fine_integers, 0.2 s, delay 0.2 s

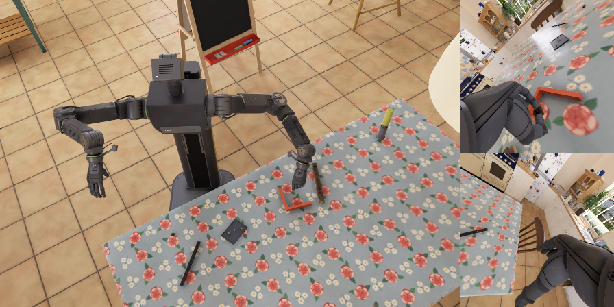R 504 -260 1197, 0 0 -100, 100 0 0, 81, tips 13 -10 103, 18 89 104, 3 89 105, -11 90 102, -24 88 86. L 298 551 823, 4 -3 -100, -94 34 -5, 4, tips 14 -27 90, 16 -49 92, 6 -38 53, -8 -36 47, -18 -35 43. Base. Camera 1354 347 2513, -60 -6 -80, -1 100 -6
50431,-25991,119657,-22178,-22224,45,8060,1254,-1028,10332,1775,8899,10427,331,8948,10526,-1055,8990,10218,-2367,8784,8576,29829,55118,82318,-17932,25518,-728,421,1445,-2667,8976,1568,-4918,9168,576,-3779,5266,-839,-3617,4704,-1807,-3497,4263,0,0,0

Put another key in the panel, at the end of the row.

50437,-26006,119648,-22178,-22220,41,8060,1253,-1026,10332,1776,8898,10428,330,8947,10526,-1056,8989,10218,-2368,8783,8577,24730,62334,80642,-20828,23217,-555,0,1545,-3168,8876,1628,-4456,8933,577,-3731,5308,-851,-3605,4679,-1772,-3498,4257,-3,-11,-1
